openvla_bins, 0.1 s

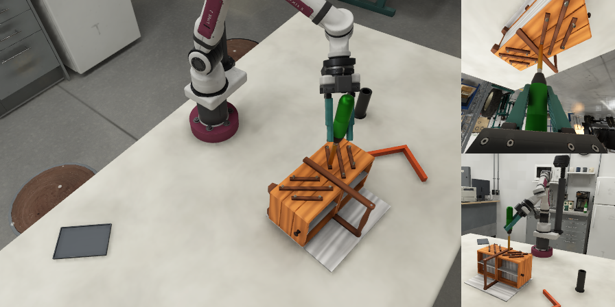R 251 -40 824, 5 99 15, 100 -5 -3, 33. Camera 921, -6 -63 -78

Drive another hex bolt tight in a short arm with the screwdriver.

128 128 129 128 128 128 5
